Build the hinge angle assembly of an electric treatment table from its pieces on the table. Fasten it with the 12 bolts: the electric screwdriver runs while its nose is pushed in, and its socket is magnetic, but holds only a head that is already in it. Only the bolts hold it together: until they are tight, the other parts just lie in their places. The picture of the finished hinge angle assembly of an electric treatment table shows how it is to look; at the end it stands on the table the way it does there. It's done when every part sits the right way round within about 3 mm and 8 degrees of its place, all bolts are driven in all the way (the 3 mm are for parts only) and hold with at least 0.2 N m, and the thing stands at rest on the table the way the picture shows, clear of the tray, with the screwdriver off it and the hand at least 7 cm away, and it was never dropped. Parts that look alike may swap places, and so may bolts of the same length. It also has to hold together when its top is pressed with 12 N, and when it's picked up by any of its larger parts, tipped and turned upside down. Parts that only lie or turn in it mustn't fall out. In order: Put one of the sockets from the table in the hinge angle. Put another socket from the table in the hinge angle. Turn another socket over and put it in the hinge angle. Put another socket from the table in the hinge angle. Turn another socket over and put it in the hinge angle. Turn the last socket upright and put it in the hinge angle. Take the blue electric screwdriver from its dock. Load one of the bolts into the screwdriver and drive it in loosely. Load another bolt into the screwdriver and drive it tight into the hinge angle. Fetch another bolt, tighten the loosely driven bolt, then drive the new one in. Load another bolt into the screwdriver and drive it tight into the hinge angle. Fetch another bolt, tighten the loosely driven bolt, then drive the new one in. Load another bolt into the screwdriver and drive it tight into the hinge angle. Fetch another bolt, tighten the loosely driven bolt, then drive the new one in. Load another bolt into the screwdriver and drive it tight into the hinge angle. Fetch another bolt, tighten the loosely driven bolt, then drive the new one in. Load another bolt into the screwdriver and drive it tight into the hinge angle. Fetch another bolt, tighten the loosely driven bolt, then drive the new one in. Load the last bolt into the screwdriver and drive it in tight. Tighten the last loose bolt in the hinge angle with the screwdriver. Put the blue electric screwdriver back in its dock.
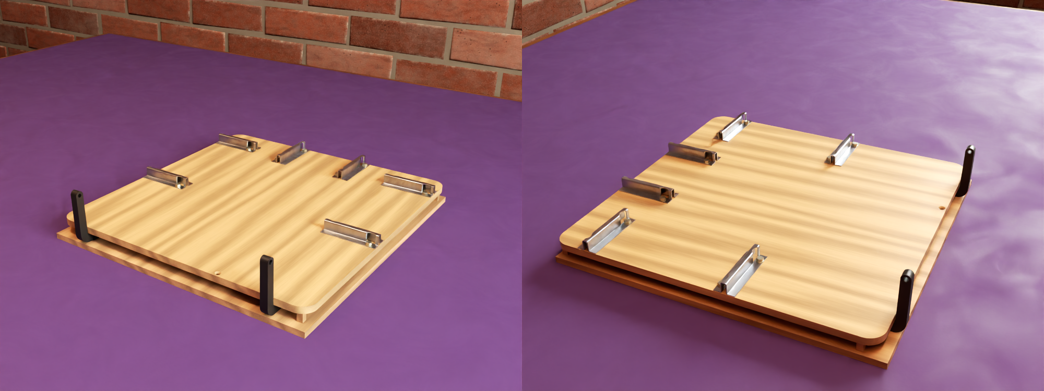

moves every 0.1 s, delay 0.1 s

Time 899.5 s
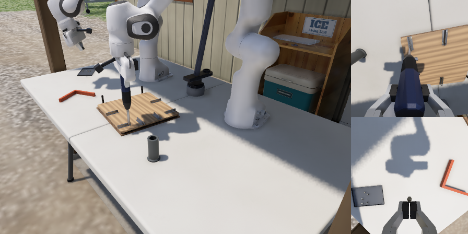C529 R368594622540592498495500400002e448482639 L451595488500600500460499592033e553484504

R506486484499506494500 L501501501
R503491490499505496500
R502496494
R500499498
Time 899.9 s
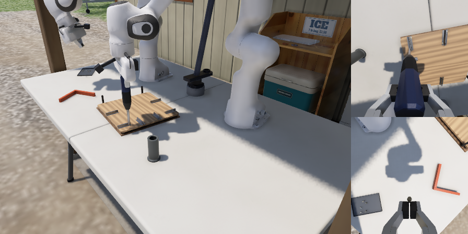C529 R370589616546589494487500401002e449482638 L451595489499600500460500592033e553484504

hold
hold
hold
hold
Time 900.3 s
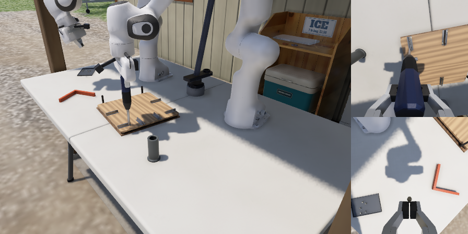C529 R370589616546588493487499401002e449482638 L451595489499600500460500592033e553484504

hold
hold
hold
hold
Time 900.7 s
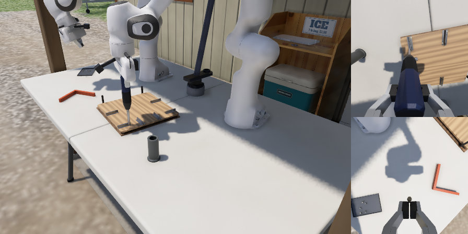C529 R370589616546588493487499401002e449482638 L451595489499600500460500592033e553484504

hold
hold
hold
hold
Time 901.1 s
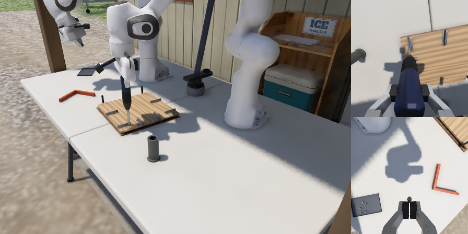C529 R370589616546588493487499401002e449482638 L451595489499600500460500592033e553484504

hold
hold
hold
hold
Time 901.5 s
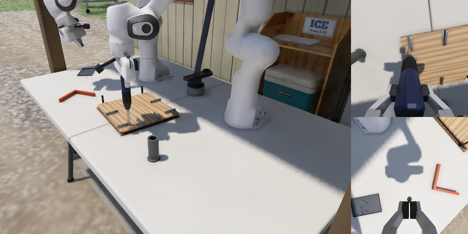C529 R370589616546588493487499401002e449482638 L451595489499600500460500592033e553484504

hold
hold
hold
L500499500
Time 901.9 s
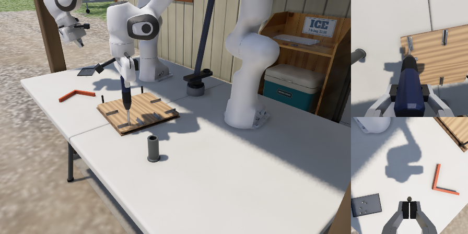C529 R370589616546588493487499401002e449482638 L451595489500600500460500592033e553484504

L500498500
hold
hold
L500499500
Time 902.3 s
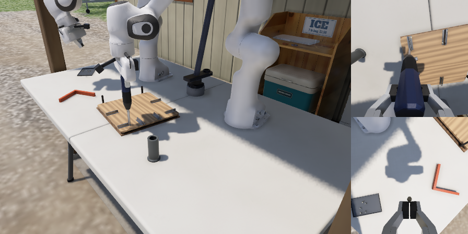C529 R370589616546588493487499401002e449482638 L452595489500600500460499592033e553484504

L500500501
hold
hold
hold
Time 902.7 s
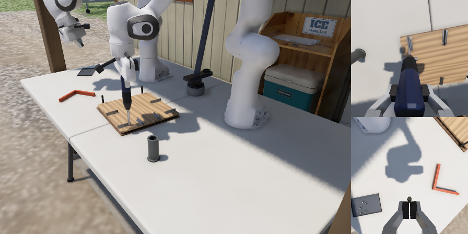C529 R370589616546588493487499401002e449482638 L452595489500600500460500592033e553484504

hold
hold
hold
hold
